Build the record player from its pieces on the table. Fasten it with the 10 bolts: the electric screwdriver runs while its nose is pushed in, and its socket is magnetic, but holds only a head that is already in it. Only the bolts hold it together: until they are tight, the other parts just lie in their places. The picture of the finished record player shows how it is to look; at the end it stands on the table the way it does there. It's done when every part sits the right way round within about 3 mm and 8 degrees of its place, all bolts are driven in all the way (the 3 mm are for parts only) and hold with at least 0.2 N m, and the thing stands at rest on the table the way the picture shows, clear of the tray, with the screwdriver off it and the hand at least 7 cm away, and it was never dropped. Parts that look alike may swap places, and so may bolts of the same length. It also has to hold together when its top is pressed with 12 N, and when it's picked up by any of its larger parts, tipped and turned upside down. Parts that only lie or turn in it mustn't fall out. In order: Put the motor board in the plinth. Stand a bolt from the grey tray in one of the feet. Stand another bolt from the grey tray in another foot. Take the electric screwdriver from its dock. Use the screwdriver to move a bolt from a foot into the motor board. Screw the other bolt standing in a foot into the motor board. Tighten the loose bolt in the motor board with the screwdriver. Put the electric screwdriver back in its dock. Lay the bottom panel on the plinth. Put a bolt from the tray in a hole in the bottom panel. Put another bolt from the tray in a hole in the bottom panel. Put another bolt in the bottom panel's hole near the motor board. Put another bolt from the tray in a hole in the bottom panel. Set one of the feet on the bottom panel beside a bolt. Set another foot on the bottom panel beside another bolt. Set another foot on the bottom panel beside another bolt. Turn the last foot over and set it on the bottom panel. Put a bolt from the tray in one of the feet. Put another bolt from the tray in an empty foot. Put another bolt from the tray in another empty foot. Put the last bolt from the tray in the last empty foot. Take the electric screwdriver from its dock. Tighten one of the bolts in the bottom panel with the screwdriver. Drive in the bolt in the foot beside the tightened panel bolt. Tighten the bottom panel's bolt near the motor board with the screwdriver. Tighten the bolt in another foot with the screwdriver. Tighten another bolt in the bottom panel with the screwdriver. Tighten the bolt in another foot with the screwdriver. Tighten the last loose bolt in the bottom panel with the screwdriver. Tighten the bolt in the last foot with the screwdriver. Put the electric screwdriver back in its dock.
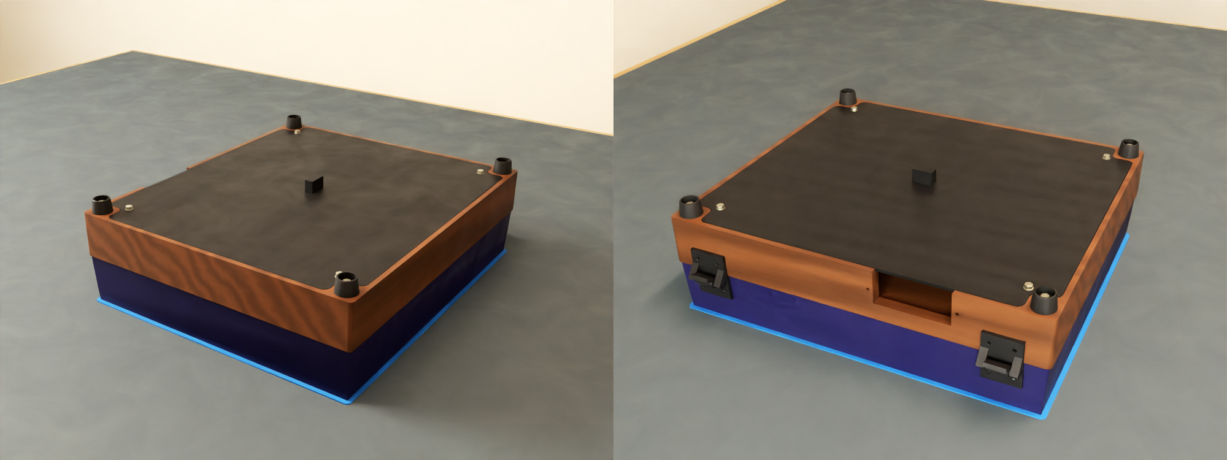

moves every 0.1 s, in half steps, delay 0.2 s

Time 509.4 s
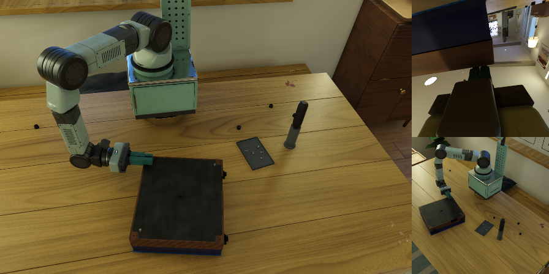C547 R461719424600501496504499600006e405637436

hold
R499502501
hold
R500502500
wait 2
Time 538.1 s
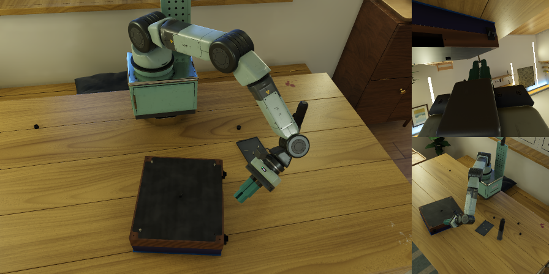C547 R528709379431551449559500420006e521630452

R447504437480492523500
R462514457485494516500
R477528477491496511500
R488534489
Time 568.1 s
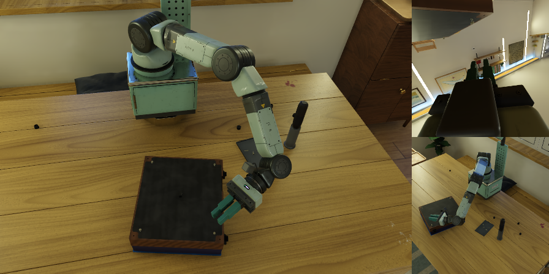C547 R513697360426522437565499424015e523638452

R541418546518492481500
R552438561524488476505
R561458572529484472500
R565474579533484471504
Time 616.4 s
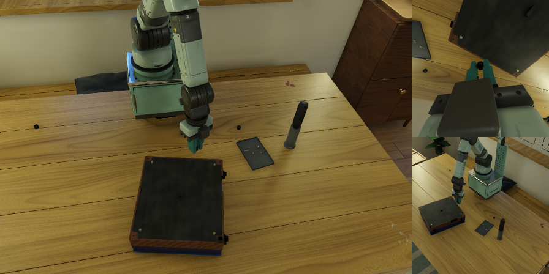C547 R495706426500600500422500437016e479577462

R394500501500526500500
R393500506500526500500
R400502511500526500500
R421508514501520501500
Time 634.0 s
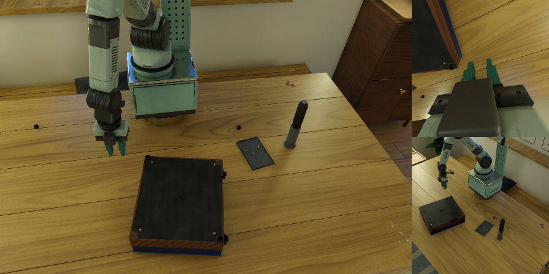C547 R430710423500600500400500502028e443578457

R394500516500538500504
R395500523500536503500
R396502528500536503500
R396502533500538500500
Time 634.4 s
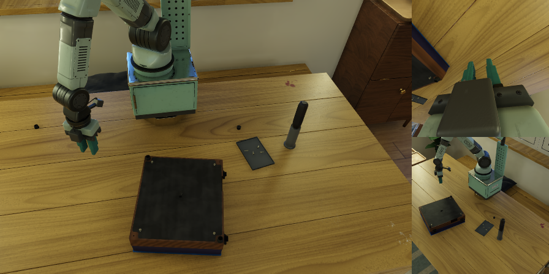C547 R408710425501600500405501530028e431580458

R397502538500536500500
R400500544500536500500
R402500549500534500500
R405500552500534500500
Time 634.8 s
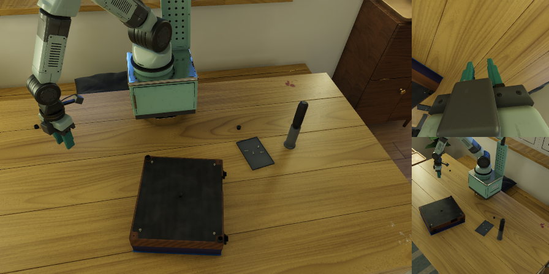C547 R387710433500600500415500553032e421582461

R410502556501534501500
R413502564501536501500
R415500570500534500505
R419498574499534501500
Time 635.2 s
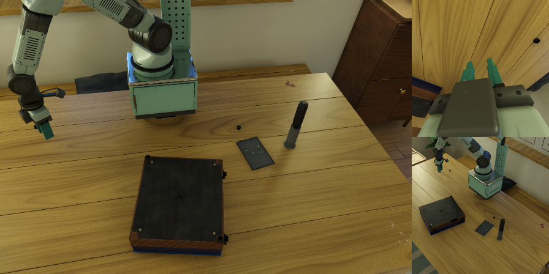C547 R368711444500600500431500573032e410585465

R426500576500532500500
R430502581500532500500
R433506584500530500500
R438514584501530501500
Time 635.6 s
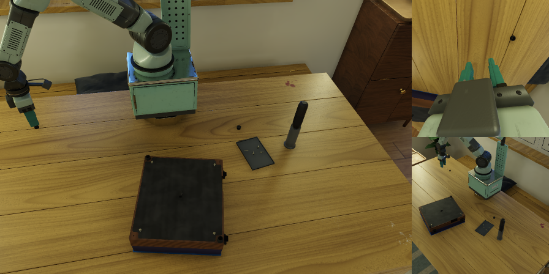C547 R351710459501600500451500587037e401587471

R446524575501528501500
R460534560500522500503
R472542549500516500500
R485546532500510500500
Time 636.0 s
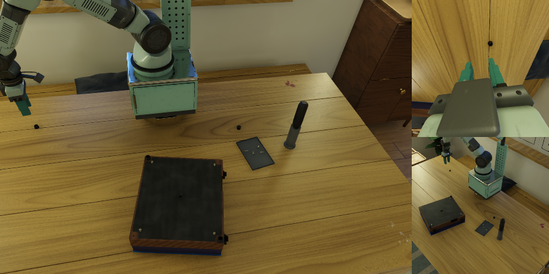C547 R339714476500600500470500595037e393592478

R491552524501508501497
R495556512
R497560508
R499558501
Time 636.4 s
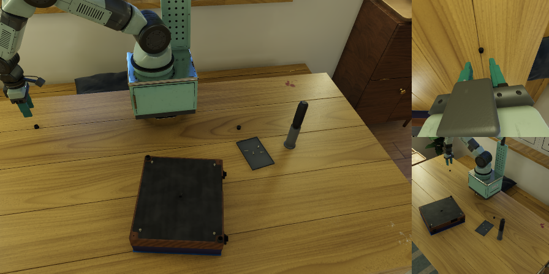C547 R336724482500600500477500597040e385599481

R499556501
R500546500
R500536500
R500522500
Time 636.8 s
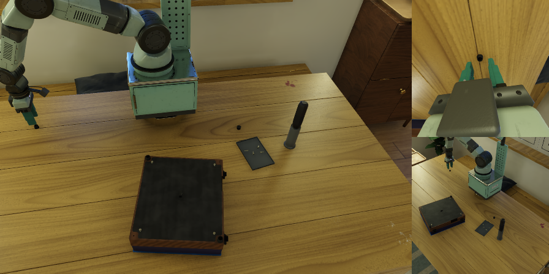C547 R336736483500600501477499597036e380607481

hold
hold
hold
hold
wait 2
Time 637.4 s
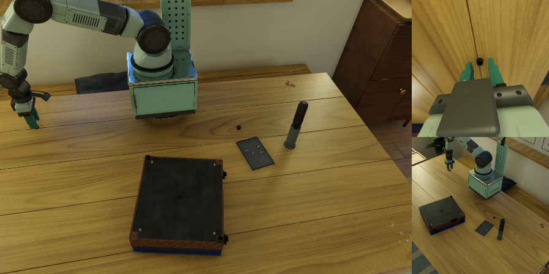C547 R336740483500600501477499597036e378611481

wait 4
R500500500500500500495
R500508500
R500518500500500500494
R500522500
R500520500
R500514500
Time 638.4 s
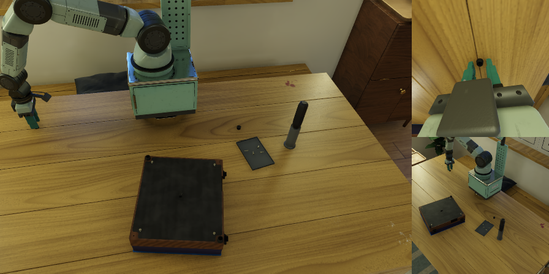C547 R336741483500600501477499597028e377612481

hold
hold
R500500500499500499472
hold
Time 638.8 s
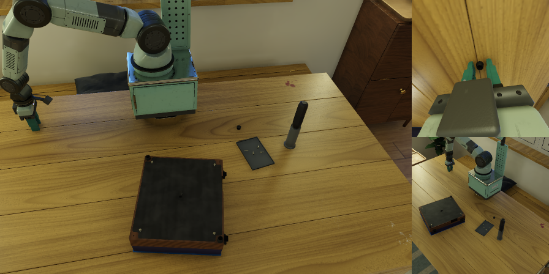C547 R336744483500600501477499597028e376614481

hold
hold
hold
hold
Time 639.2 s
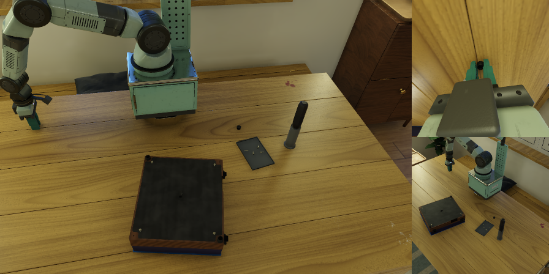C547 R336744483501600500477500597016e376614482

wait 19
R501494499
R500474497
R498460483500498503500
R500460452500494500500
R508472421500490500500
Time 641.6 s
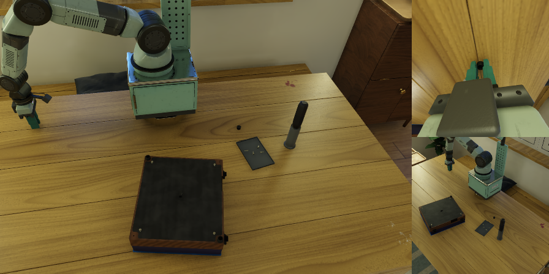C547 R336741483500600500477500597016e377613482

R513478400500486500500
R521480394500484500500
R526480391500484500500
R529482394500486500500
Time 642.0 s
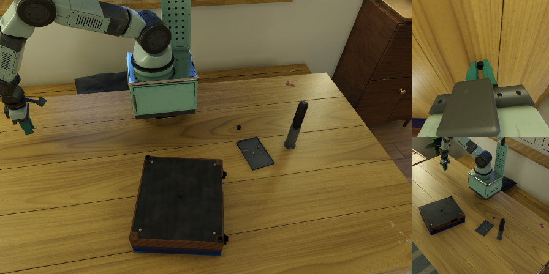C547 R338735466500600500469500595016e382609473

R532484394500486500500
R536484396500486500500
R543484398500486500500
R550484400500486500500
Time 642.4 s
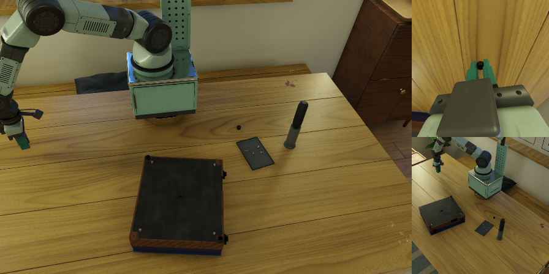C547 R344731444500600500459500591016e391609461

R554486407500486500500
R557484407497486500500
R561484412499486499500
R563484415500486500500
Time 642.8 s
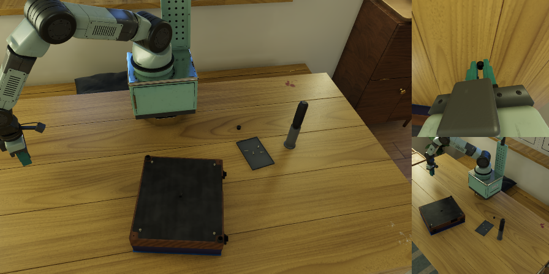C547 R354728424500600500450500587016e400609451

R569486412500486500500
R569486415500486500500
R573488417500486500500e559508464
R579488420500486500500
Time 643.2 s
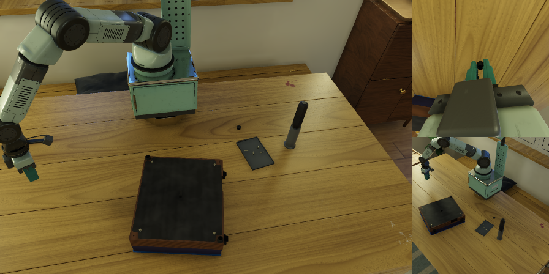C547 R367725406500600500442500581016e411608443

R581488426500488500500
R585488427500488500500
R589488432500486500500
R592486435499486499500
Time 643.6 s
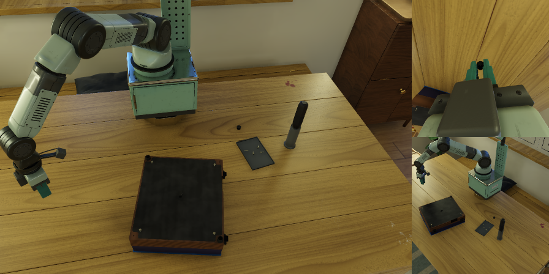C547 R383722389500600500434500575016e422610436

R592482438499488499500
R591482443500488500500
R595484448500486500500
R595486453500486500500
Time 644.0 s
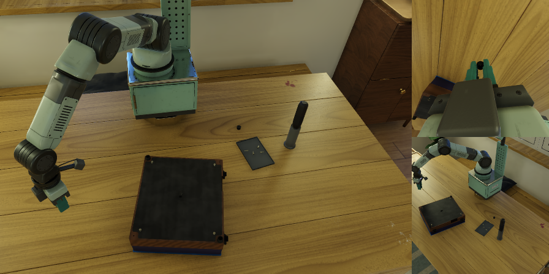C547 R402719376500600500428500569016e433611432

R602486455500488500500
R606486457500488500500
R607488461500488500500
R604490467500488500500
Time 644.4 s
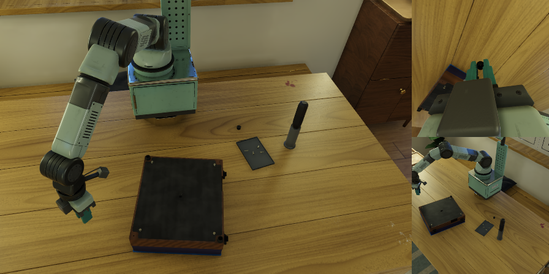C547 R422716366500600500422500562016e445611429

R604490469499488499500
R594490476499488499500
R585492481500490500500
R563500487500492500500
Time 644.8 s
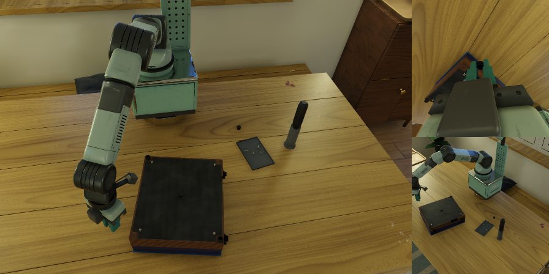C547 R443714359500600500417500555016e456613428

R537512494
R516518497
R503514500
hold
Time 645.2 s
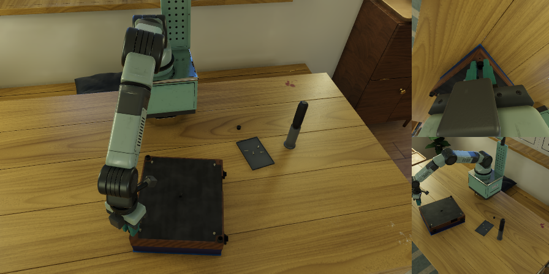C547 R455715357500600500414500551016e463615428

hold
hold
R500500500
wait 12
R500502500
R500506500
R501508499
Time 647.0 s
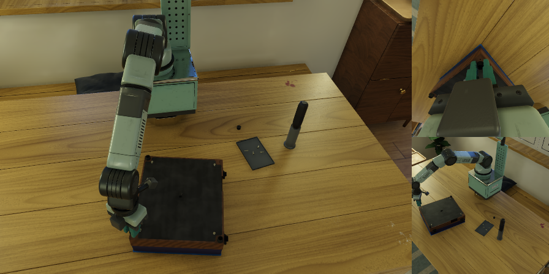C547 R455716357500600500414500551016e463616427

R501510499
R500510500
R500510500
R500510500
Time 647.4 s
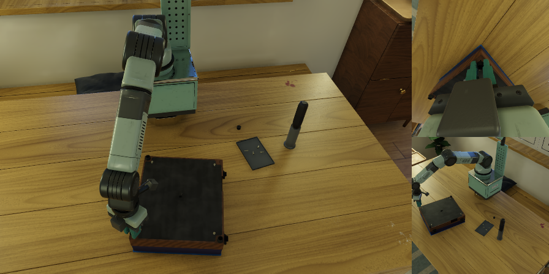C547 R455718357500600500414500551016e463617427

R500512500
R500512500
R500510500
R500508500
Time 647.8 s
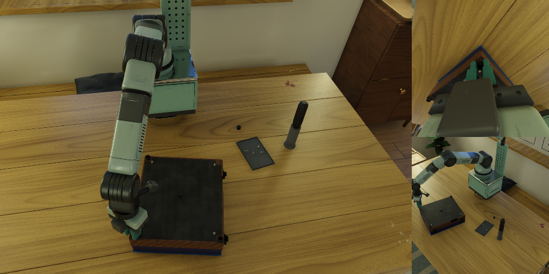C547 R455720357500600500414500551016e463619426

R500506500
hold
R500502500
R500504500
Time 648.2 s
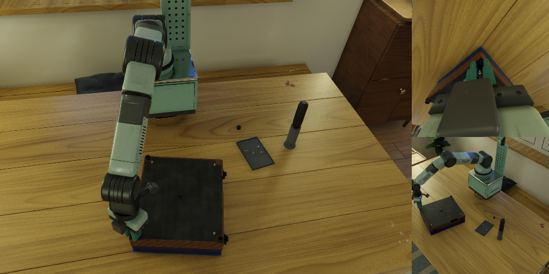C547 R455721357500600500414500551016e463620426

hold
R500504500
R500504500
R500506500
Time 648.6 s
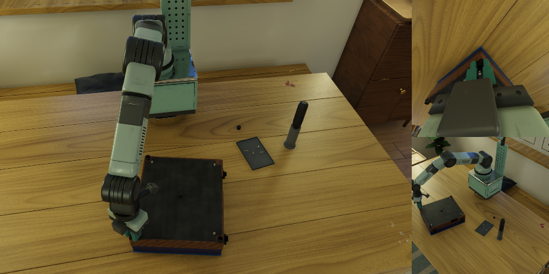C547 R455722357500600500414500551016e463620426

R500500500
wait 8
R500500500500500500515
R500500500500500500508
hold
hold
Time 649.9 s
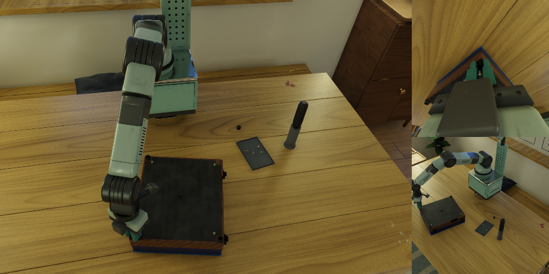C547 R455722357500600500414500551020e463620426

hold
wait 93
R500490500
R500472500
R510454502499498501500
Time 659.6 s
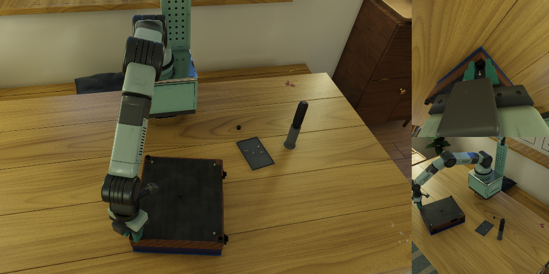C547 R455722357500600500414500551024e463620426

R529442509499492501500
R555448520499484501504
R579466529499478501500
R593488538499476501500
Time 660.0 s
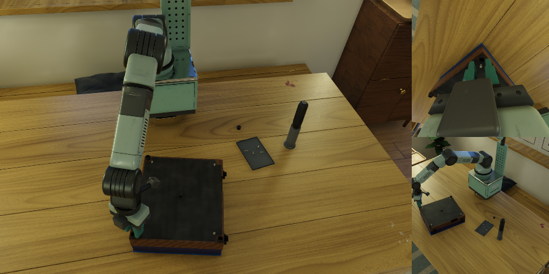C547 R457714358500600499413500549024e465614428

R597498543499474501500
R593498548497472503500
R592496552496472501500
R591494558497472500500
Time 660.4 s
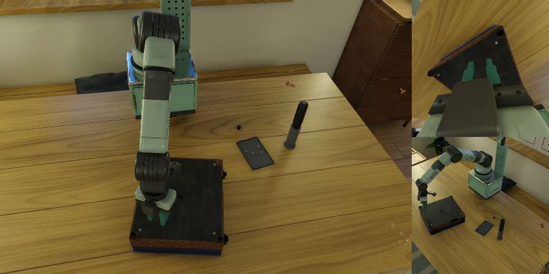C547 R475710365499600498406500534028e474606434

R591496561497470500503
R585500563497470500500
R582504566496472501500
R578504570496472501497
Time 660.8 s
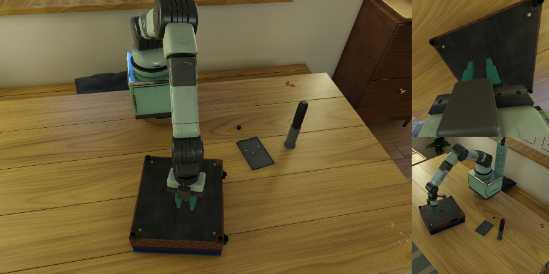C547 R494709376499600495401500514028e483599441

R575500573497470500500
R575498578497468500500
R572496581496470498500
R567500585496470498500
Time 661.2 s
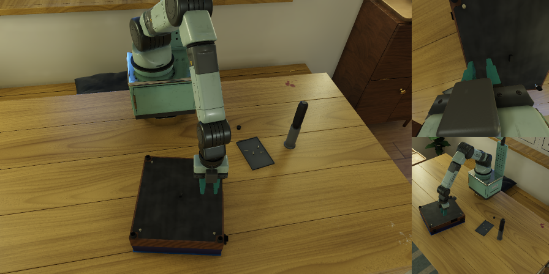C547 R510710390500600492400500493028e491593449

R563502586496468498500
R559502587497468500500
R554498594497468500505
R551496599497466497503
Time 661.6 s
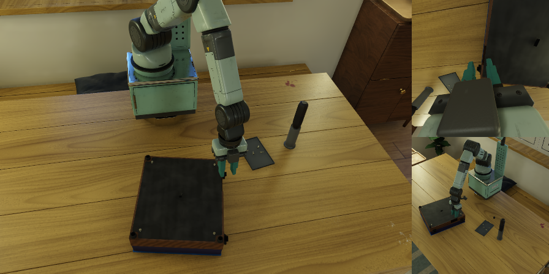C547 R525710407503599489404500471028e497588459

R545498599497466497500
R541500600497466497500
R538500603497466497500
R532500605497464497500
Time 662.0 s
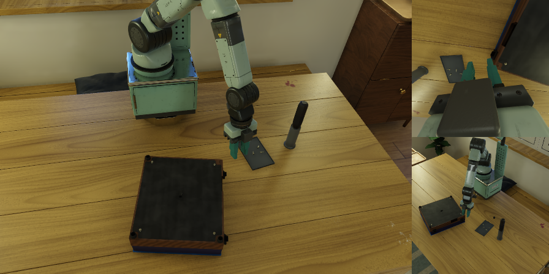C547 R535709427507599488414500449031e501583469

R525500606497464497500
R516502603497464497503
R512504607496462496500
R505504605496462496504
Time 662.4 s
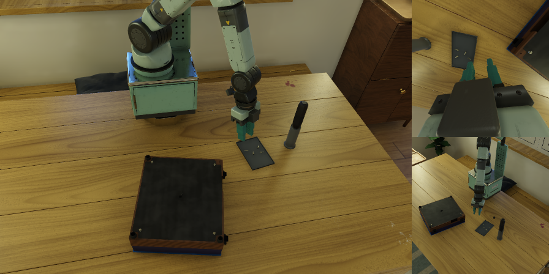C547 R542709448512599488429500430031e504580479

R501504609499460496500
R495506603499462496500
R491512599499464496500
R489524584499468496500
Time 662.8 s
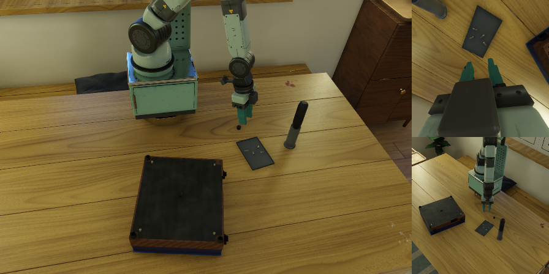C547 R543710470518598489451500413035e506577490

R491536559500476497500
R490548541500484500504
R496552525500492500500
R496556514500496500500
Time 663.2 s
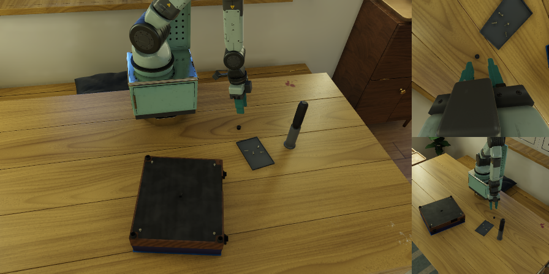C547 R542715487523597493471500404035e511578498

R497558508501498499497
R497558503
R500558500
R501554499
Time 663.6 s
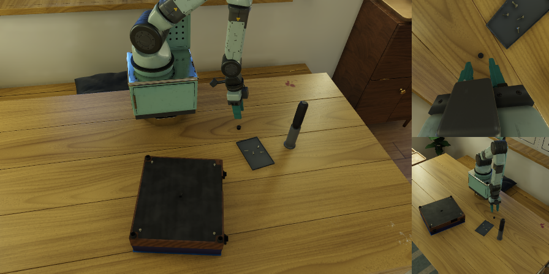C547 R541726491523597494475500403039e521588499

R500544500
R499528499
hold
R500502500
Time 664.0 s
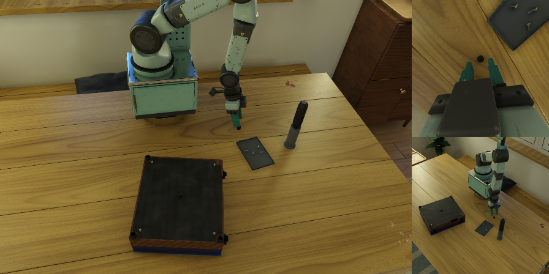C547 R541737491523597495475500403036e529598497

hold
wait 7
R500500500500498500496
R500508500
R500518500500500500492
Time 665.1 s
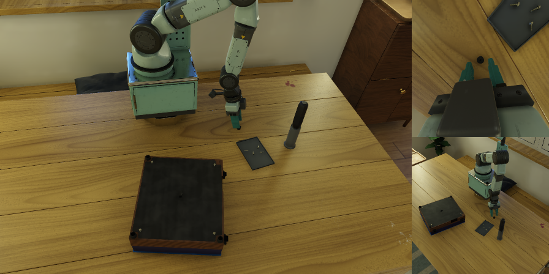C547 R541738491524597494475500403036e530600497

R500524500
R503522500
R501518499
hold
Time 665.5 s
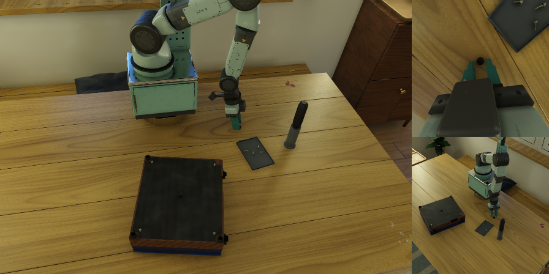C547 R541742491523597495476500403028e532603497

hold
R500500500500500500472
hold
hold
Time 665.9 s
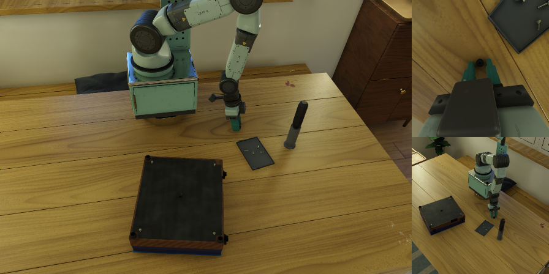C547 R541743491524597495476500403028e533605496

hold
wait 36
R500498500
R500486500
R499468499
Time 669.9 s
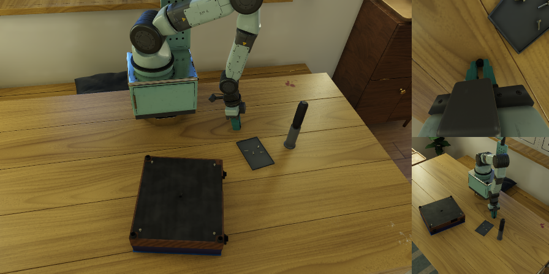C547 R541743491523597495476500403017e534605496

R499454501501490510500
R500448506503476524500
R500464506503464537500
R497484503503456546500
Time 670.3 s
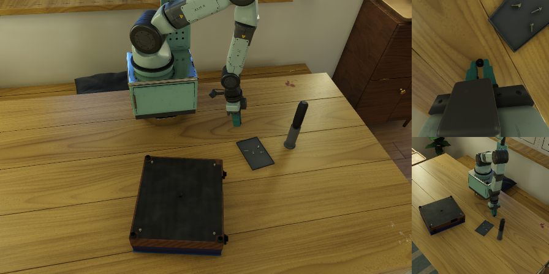C547 R541736491519598496481500402017e530599496

R497496500500452551500
R496498498496452549500
R497498497490452549500
R496496496486452547500
